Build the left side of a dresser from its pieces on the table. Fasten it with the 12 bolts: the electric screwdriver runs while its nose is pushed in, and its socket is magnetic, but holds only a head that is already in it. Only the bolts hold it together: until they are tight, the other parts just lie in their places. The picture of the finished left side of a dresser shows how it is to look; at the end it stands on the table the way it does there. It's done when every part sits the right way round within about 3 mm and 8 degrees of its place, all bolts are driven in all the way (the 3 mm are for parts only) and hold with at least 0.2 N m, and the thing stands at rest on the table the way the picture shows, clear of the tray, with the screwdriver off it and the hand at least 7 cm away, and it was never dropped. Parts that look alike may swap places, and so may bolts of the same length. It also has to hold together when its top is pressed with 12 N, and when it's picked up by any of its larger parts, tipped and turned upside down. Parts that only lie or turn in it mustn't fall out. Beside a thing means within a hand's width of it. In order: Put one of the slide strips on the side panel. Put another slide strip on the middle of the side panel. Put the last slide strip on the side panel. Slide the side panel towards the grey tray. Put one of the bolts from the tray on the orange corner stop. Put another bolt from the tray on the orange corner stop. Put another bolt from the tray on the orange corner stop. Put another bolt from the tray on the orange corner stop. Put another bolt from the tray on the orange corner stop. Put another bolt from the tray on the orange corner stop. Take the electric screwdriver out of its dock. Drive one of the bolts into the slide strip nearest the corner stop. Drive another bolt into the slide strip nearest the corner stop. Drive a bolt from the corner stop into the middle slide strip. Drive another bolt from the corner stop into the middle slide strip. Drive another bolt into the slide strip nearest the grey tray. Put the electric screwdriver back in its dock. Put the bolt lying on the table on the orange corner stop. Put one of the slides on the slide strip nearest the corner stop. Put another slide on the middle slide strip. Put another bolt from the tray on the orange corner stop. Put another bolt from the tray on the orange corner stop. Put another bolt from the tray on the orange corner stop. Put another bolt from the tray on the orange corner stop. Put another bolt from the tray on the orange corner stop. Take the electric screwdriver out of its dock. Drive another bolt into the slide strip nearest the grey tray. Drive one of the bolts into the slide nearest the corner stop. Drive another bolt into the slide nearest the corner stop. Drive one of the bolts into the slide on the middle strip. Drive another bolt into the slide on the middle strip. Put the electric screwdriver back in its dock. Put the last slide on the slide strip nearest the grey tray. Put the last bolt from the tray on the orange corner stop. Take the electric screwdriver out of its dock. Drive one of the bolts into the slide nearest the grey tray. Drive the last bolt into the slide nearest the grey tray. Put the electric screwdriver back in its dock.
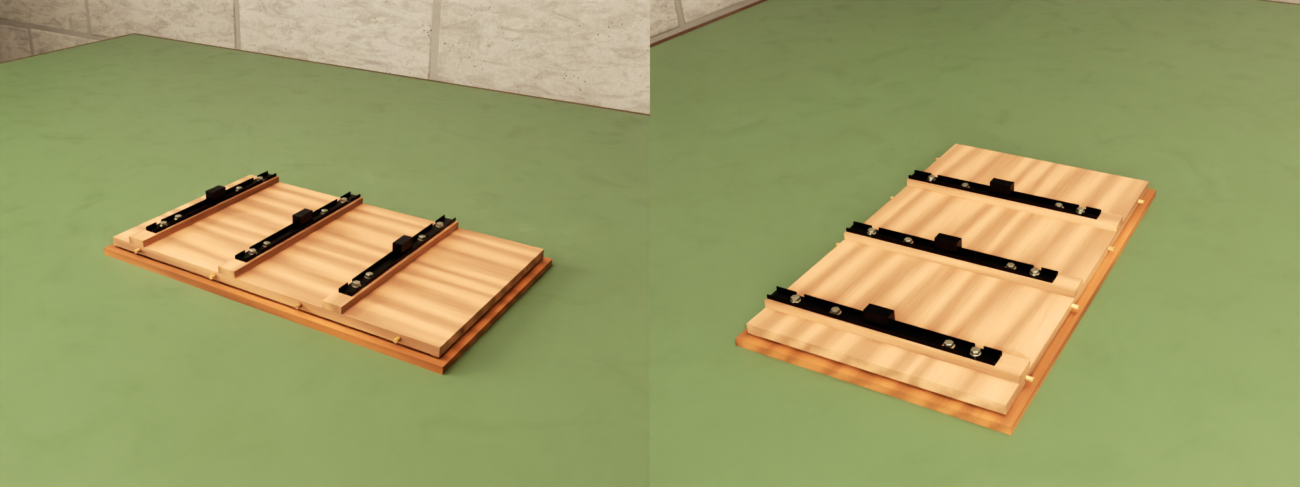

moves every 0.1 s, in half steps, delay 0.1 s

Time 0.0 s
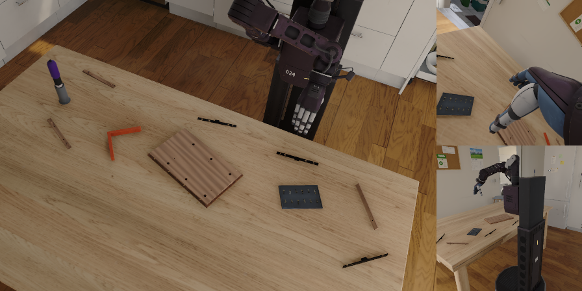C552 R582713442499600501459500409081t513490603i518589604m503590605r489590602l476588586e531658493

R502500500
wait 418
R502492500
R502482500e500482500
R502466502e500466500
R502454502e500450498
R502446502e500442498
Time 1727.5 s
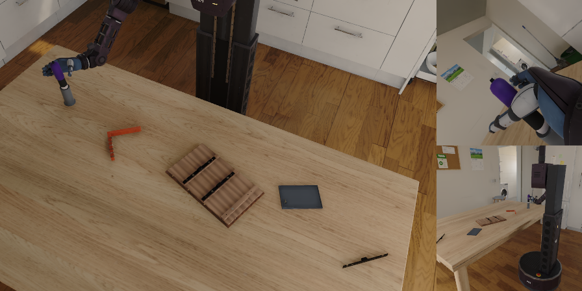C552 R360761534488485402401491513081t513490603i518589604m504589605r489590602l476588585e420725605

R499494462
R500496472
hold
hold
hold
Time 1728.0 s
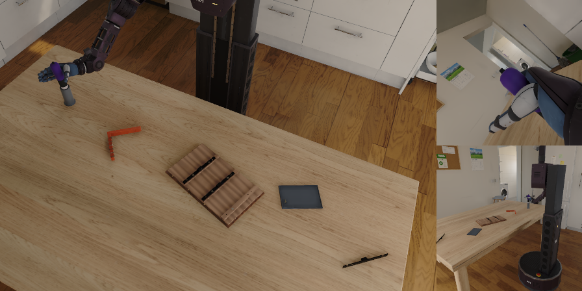C552 R359760526488486402401491513081t513490603i518589604m504589605r489590602l476588585e420727599

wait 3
Rt500501500i500496501
Rt504513503i500471501m500486500r500494501l500499501
Rt511539500i500448484m501456486r500468498l501485506
Rt514555489i500449458m501446464r502442473l504455500
Rt511548485i499475451m501460454r502449450l506443477
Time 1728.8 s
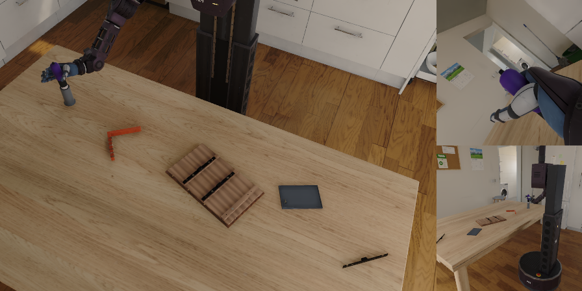C552 R359760526488486402401491513031t520511606i519548600m504561601r489571603l477580589e420727600

Rt505528485i499495465m500485463r502474452l504459457
Rt502516487i500502483m500498480r501496471
Rt502512488i500504484m500500485r500502484l499500479
Rt501508491i500504485m500501485r500503483l500503484
Ri501505484m500502484r500504482l501505483
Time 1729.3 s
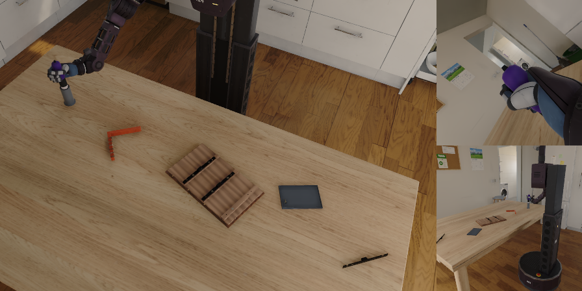C552 R359760526489485402401491513000t530550588i517532567m504532566r492529564l481529561e420727599

Rt498507495i501507483m500503483r500505481l500506482
Rt499508495i501508483m500504482r500506481l500507481
R502488502r500507480l500508480e489488511
R500472502t500509495i501508482m500505481r499508479
R500446502502500500500m500506480l501507481
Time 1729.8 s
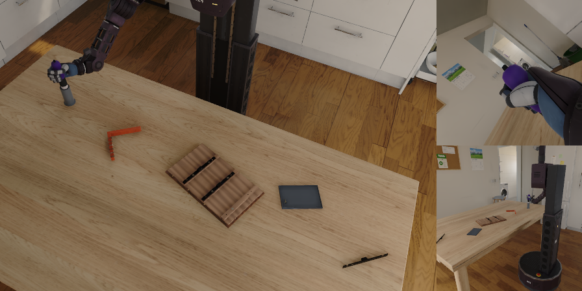C552 R359759526489485402401490513000t528551585i517532566m504532565r492528563l481527559e419726599

R500426498t499510495i500507482r499508479l501507481
R504418496502500504500i500507481m500507481r499509478l501507480
R508420495502500506500t499511494m500506479
R510430495501500508500r500507479
R510440495501498508500i500507479m500507480l501509480
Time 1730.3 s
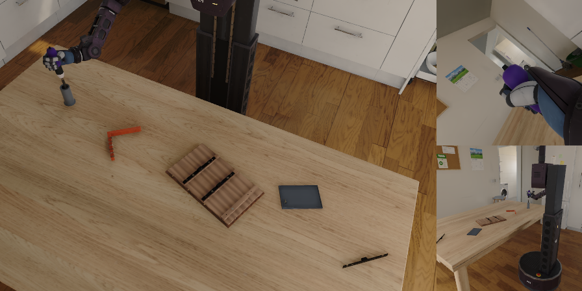C552 R359742525489486402402488513000t529551587i517532566m504531565r492527562l481527559e415719610

R510452497501500508500t500510494m500506479r500507478l501509479
R508462499501500508500m500507479
R508476499t499511493i501507478m500506478r500507477l501509478
R504486498i501507479
Rt499512493i501507478r500507477
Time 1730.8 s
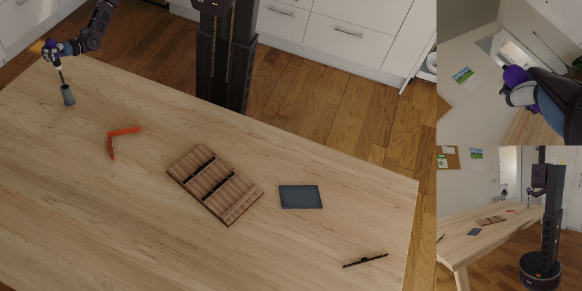C552 R361733525490486402402483513000t529551587i517531565m505530564r492526562l482526558e413714615

Rm500507478
Ri500507477r499508476
Ri500507478r499508477
hold
hold
Ri500507477
Rt498512492i500507478
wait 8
Rl501510478
hold
hold
hold
Rt498511493
hold
hold
Rm499507478r500508477
Rl500510478
Rt499511494
hold
Rl500509478
hold
Ri499508478l499509478
hold
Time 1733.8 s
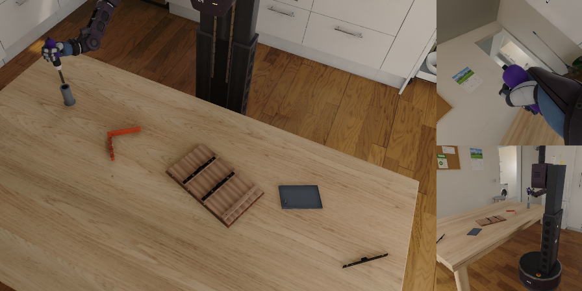C552 R361733525490486402402483513000t529550589i516530565m504530564r492526561l481525558e413714615

hold
Rm500507478r499508477
hold
Ri500508478
hold
hold
Rt499512492
Ri501507478
hold
hold
hold
Rm500507478r500508477
hold
hold
Rt498511493
hold
hold
hold
Rl500510479
hold
hold
hold
hold
hold
Rt498511494
Ri500508478
hold
hold
Rr499508477
hold
hold
hold
hold
hold
Rt499511493
hold
hold
Rr500508477
hold
Rt499511493
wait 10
Rt498511493
hold
hold
Rr499508477
Rm501507478
hold
hold
hold
hold
Rm500507477
hold
hold
Rt499511494
Rm499507477r500508477
hold
hold
hold
hold
hold
hold
hold
hold
hold
Rt498512492m500507477
hold
hold
hold
hold
hold
hold
hold
Rr499508477
hold
Rt499511493
hold
Rl501510478
hold
hold
hold
Rl500510478
Rr500508477
Rt498511494
hold
hold
Rl500508479
hold
hold
hold
hold
Rm501508477
hold
Rt499511492
hold
hold
Rm500508477
Rr499508477
Rt499510494
Rm499508477
hold
hold
R502492500t499510495e494492500
R502484498
R502478498t499510494
R504478498
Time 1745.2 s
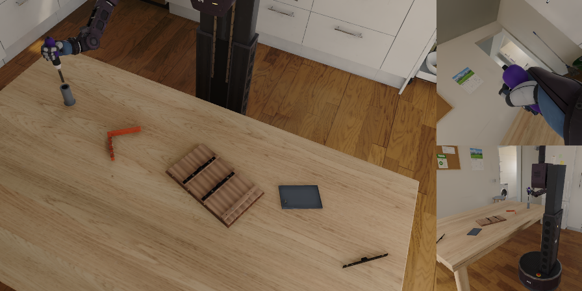C552 R360732524490485402402483513000t530550588i517530565m504529564r492526561l482525558e412713615

R504482500
hold
Rr500508477
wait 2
Ri501507478m500508477
hold
B501503502
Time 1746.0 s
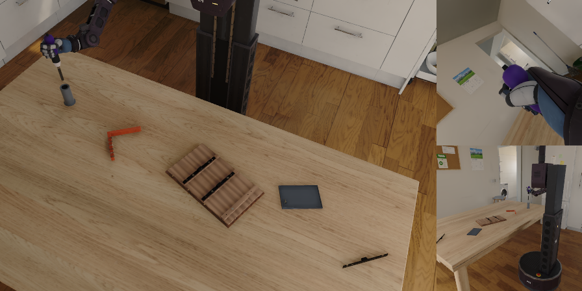C552 R361729525490486402402483513000t530551588i517530565m504529564r493526561l482525558e412711616

B505510509
B510521518
B514533528
B518543536
B521550542
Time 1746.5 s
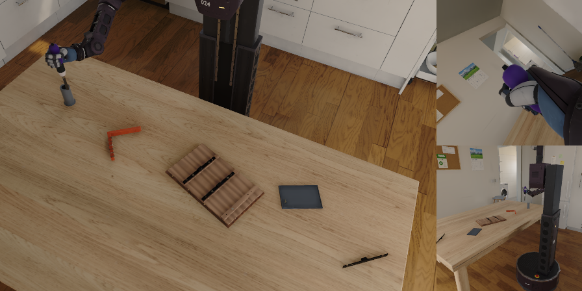C552 R372729508496485401402483507000t530551588i517530565m505529564r493526561l482525558e416711605

Ri500508478 B523556547
B525561551
Rl501509479 B526563553
Rr499508477 B526564554
B525562553
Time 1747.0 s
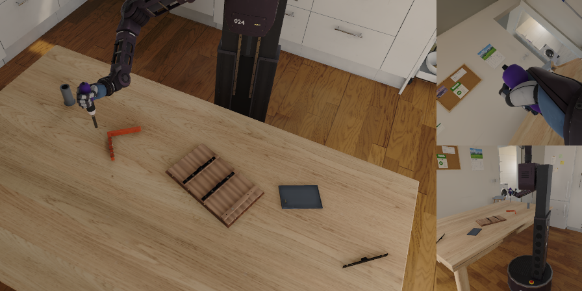C552 R408729465511485402402483491000t530551588i517530565m505529564r493526561l482525558e438711566

B524558549
B522553544
B519545538
B515536531
B511527523
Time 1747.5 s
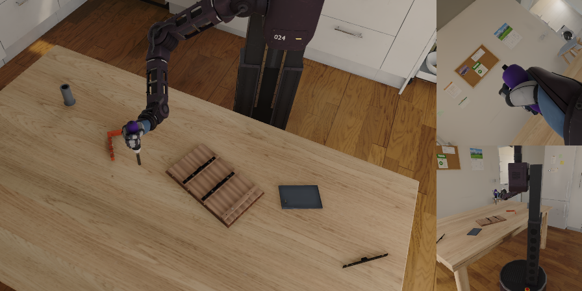C552 R457729424529486405405483474000t530551588i517530565m505529564r492526561l482525558e466712531

B507516513
hold
hold
hold
Ri500508478
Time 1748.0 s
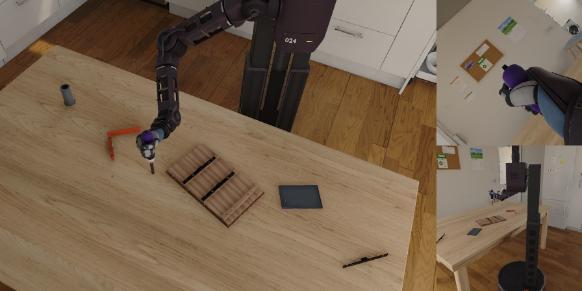C552 R466729418532485406406483471000t530551588i517530565m505529564r492525561l482525558e474711522

hold
Rr500508477l500508479
hold
hold
hold
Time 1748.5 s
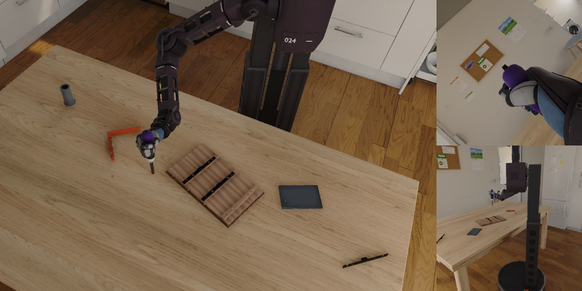C552 R466729418532486406406483470000t530551588i517530565m505529564r493525561l482524558e474711523

hold
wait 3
R502506500
R502522500e500524500
R502540500e498544500
R502552500e496556502
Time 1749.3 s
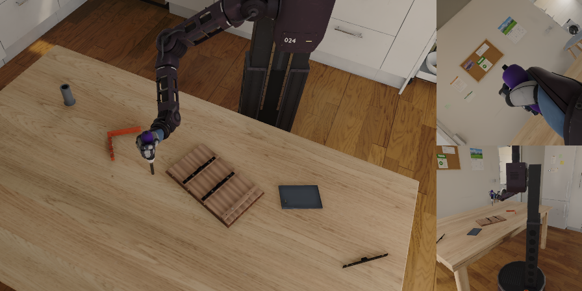C552 R466731418532485406406483470000t530551588i517530565m505529564r493525561l482524558e474713522

R502556500r499508477e496558500
R504554500e494558500
R504544502e494550502
R502528502
Rl501509479
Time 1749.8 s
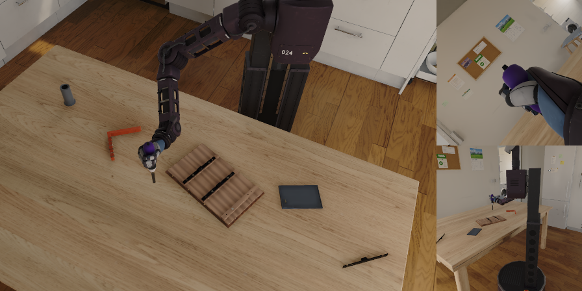C552 R466744418532485406406483470000t530551588i516530565m505529564r492525561l482524558e475726523

hold
hold
Rm501508477
hold
hold
Rm500508477
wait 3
Rr500508477
R504498500502498502500
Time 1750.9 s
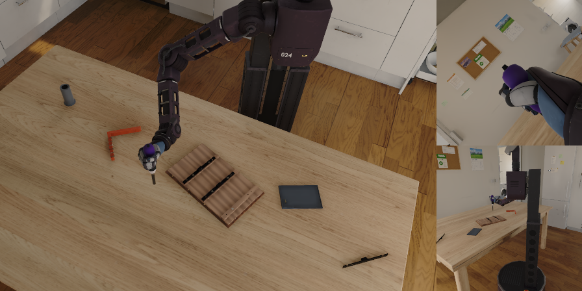C552 R466746418532485406406483470000t530551588i516530565m505529564r492525561l482525558e475728523

R510500505503494510500
R517504513506488521500
R524510524510480533500m499508477
R529516534513474541500
R535528547516468551500
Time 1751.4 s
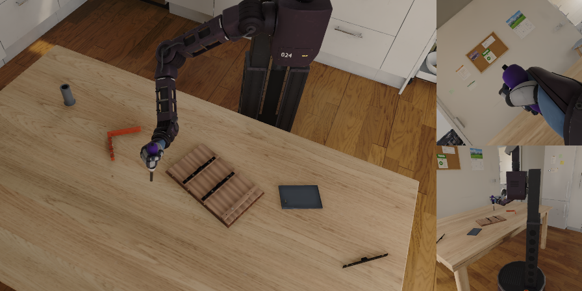C552 R470748421542495409413470461000t530551588i516530565m505529564r493525561l482524558e473725524

R538540557518464557500
R535552567517460561500
R531560573517460561500
R522564576518462557500
R514566577518464556500m500508477
